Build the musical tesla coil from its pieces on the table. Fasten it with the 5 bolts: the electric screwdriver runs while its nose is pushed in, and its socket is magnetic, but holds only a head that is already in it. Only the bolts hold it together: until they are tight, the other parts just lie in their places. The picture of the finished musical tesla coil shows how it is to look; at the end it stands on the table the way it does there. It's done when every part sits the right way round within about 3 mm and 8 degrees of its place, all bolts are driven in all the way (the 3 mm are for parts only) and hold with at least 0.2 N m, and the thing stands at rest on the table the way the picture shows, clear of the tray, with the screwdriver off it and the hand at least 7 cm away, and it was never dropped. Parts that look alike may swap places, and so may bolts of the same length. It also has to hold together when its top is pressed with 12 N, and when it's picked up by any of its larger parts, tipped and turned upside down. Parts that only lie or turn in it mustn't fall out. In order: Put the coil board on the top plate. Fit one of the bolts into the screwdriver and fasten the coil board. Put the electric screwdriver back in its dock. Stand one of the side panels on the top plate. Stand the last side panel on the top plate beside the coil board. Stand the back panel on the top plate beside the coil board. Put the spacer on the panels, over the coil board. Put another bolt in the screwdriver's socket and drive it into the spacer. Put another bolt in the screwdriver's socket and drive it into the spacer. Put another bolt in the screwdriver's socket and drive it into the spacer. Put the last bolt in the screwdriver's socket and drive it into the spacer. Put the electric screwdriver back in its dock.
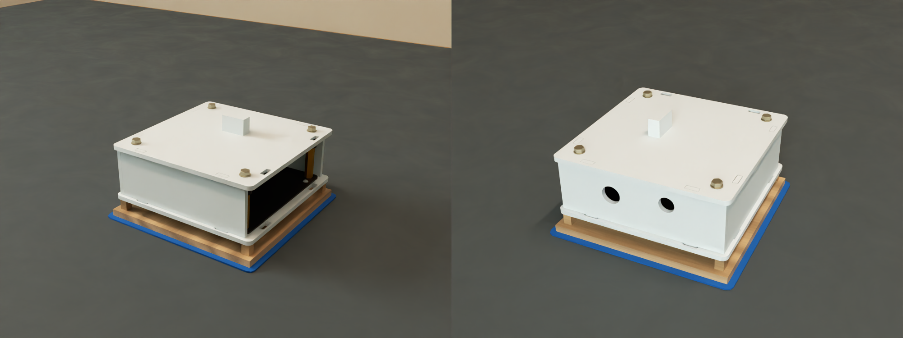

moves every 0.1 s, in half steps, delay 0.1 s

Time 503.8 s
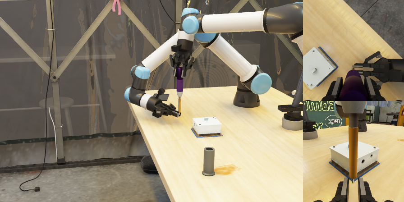C516 R527649722580519443442500418013 L530599719482595476418499557031

R470492526500500503500
R457490542497498508500
R454490560492496518500 L502492499
R460490579486492530500 L507480496
R473490591481488542500 L521474487
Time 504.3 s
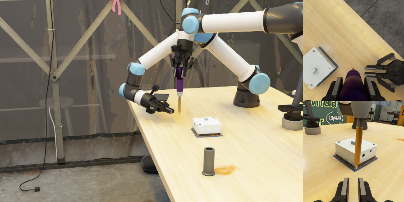C516 R518646731579523444444493418013 L530599719482595476418499557031

R484494595479484552500 L545482470
R490496596479480555500 L565492453
R489496598479476555500 L577494442
R491498600481472555500 L581496438
R492498599483468554500 L581496441
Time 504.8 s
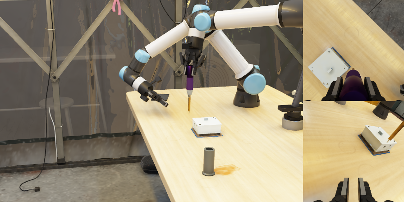C516 R513645757571547448469455416013 L543595709481595477418498557031

R492496599484466553497 L583494440
R491494597486464551500 L581494441
R489492598487462553500 L578498444
R489494598490460550500 L572508449
R489496598492458546500 L553516463
